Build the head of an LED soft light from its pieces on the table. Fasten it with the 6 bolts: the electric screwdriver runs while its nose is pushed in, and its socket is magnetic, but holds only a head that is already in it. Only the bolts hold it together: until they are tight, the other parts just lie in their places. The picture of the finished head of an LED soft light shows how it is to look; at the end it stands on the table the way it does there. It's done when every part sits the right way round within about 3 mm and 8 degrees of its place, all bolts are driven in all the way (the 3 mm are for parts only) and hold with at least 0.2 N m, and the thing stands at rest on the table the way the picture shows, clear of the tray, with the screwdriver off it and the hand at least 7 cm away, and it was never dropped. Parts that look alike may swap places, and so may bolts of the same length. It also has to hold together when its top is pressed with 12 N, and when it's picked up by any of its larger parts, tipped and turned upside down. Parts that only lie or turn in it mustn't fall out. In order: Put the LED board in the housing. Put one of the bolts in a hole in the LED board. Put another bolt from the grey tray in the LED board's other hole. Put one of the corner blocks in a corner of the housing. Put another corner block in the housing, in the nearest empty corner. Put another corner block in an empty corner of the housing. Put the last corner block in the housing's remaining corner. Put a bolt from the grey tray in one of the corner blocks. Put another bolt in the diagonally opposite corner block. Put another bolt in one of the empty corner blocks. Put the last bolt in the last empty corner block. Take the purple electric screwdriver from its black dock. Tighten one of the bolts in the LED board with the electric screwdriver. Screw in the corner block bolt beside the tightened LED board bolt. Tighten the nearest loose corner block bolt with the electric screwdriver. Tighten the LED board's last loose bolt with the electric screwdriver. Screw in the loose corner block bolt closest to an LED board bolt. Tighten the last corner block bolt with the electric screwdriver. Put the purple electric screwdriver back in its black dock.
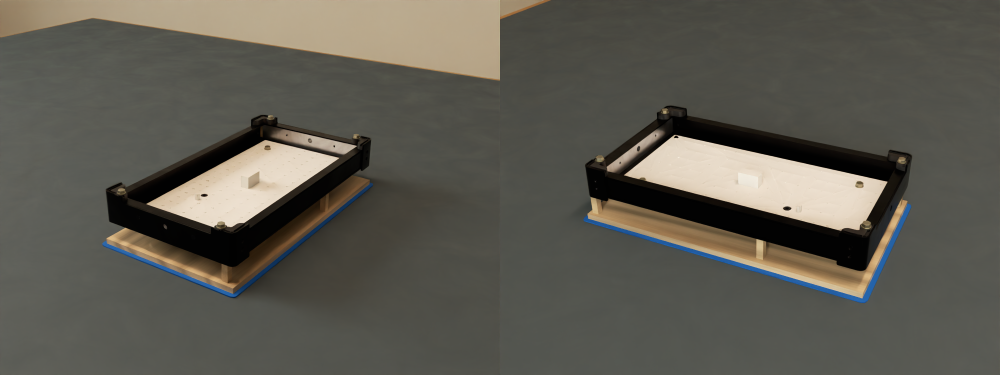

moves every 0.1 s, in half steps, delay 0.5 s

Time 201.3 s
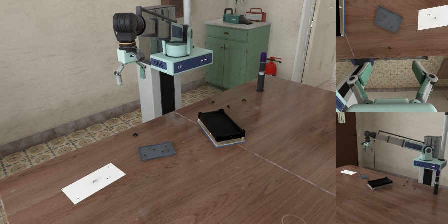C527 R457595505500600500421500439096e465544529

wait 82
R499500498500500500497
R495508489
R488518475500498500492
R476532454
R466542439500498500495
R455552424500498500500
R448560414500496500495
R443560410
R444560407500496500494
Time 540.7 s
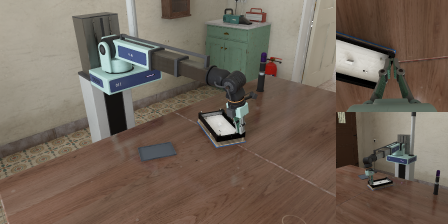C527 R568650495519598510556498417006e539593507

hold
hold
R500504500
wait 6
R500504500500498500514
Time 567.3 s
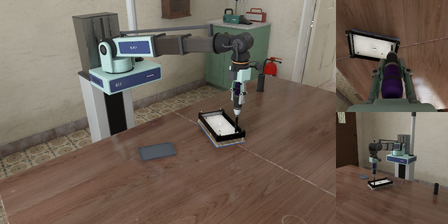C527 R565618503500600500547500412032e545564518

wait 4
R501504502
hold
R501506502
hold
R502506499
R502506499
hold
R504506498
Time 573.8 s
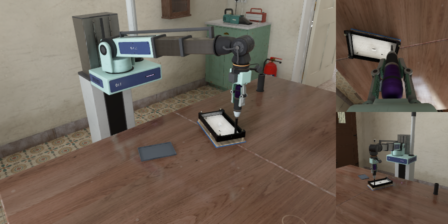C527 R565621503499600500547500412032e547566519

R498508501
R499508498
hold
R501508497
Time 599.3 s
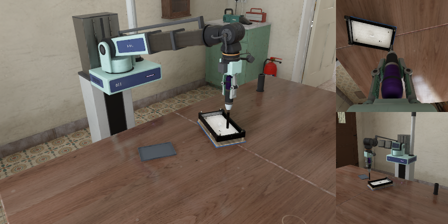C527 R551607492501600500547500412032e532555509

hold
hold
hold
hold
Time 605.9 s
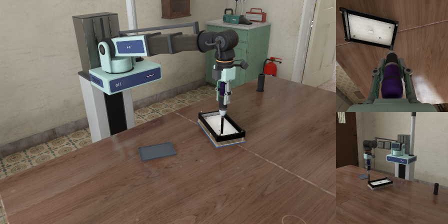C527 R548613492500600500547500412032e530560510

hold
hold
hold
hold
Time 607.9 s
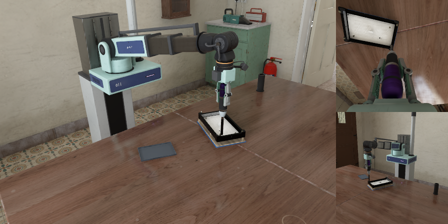C527 R547614492500600500547500412032e530561510

R501480502
R504474500
R509468500
R511470499
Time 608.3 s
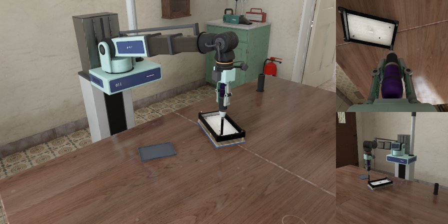C527 R547614492500600500547500412032e530561510

R509478500
hold
hold
hold
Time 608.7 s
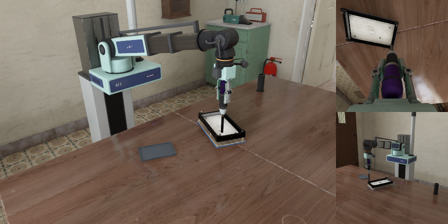C527 R548610492500600500547500412032e530557510

hold
hold
hold
hold
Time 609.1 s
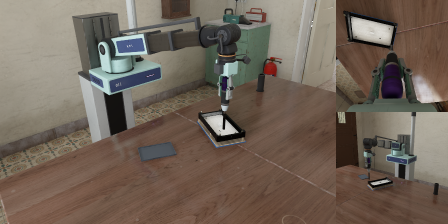C527 R549608492500600500547500412032e532555510

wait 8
R497500499
R491506500
R487514500
R484516499
R488514499
R493504499
hold
hold
hold
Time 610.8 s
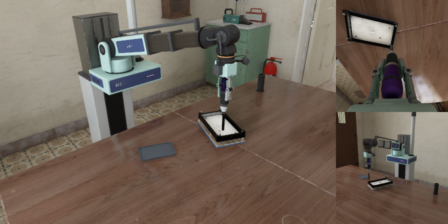C527 R548610492500600500547500412032e530557510

R500498500
R500500500
hold
R500500500
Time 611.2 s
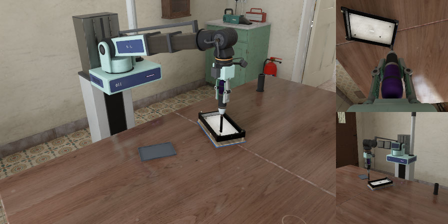C527 R547611492500600500547500412032e529558510

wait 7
R500500500
R500502500
hold
R498502501
R498502501
hold
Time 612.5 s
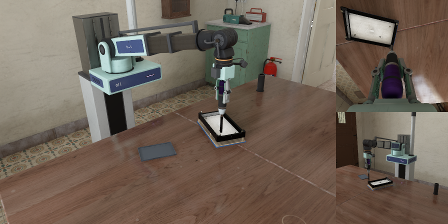C527 R547611492500600500547500412032e529558510

hold
hold
hold
hold
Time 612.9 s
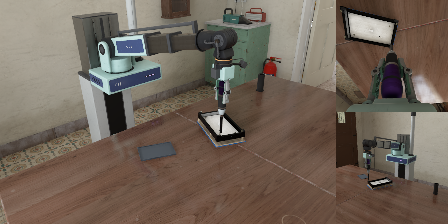C527 R546612492500600500547500412032e529559510

hold
hold
hold
R500500500
hold
R500502500
hold
R500502500
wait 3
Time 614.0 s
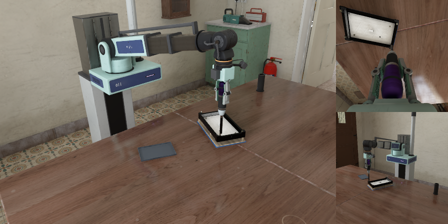C527 R546613492500600500547500412032e529559510

hold
hold
hold
hold
hold
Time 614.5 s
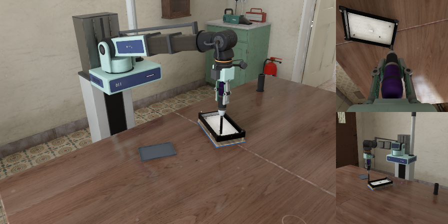C527 R546613492500600500547499412032e529559510

R499500498
hold
R498500496
R498500496
R497500495
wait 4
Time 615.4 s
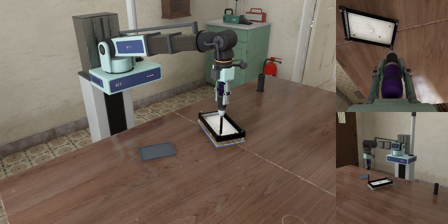C527 R546613491500600500547500412032e529559509

hold
hold
hold
R500502500
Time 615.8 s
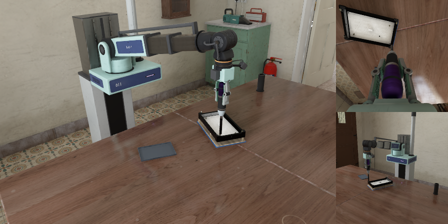C527 R546613491500600500547500412032e529559509

R500504500
R500506500
R500508500
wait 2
R502506499
hold
R502506499
R500506500
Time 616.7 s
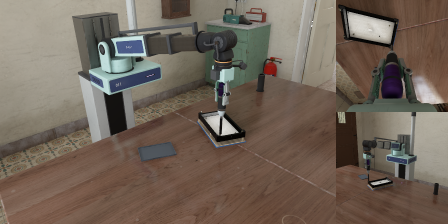C527 R546613491500600500547500412032e529560509

hold
hold
R503506501
hold
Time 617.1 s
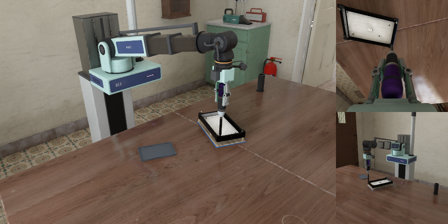C527 R546613491500600500547500412032e529560509

R504508503
hold
hold
hold
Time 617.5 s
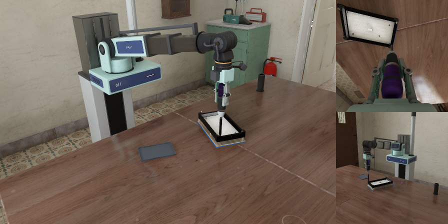C527 R546614491500600500547500412032e529560509

R503508501
hold
hold
hold
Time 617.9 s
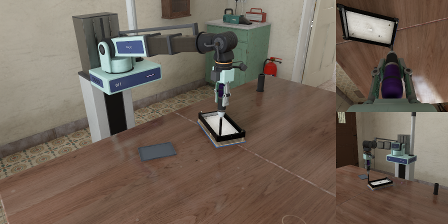C527 R546614491499600499547500412032e529561509

hold
R503508501
hold
hold
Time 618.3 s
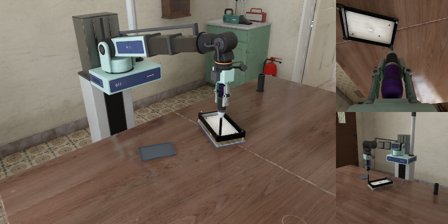C527 R546614491499600499547500412032e529561509

hold
R501508502
hold
hold
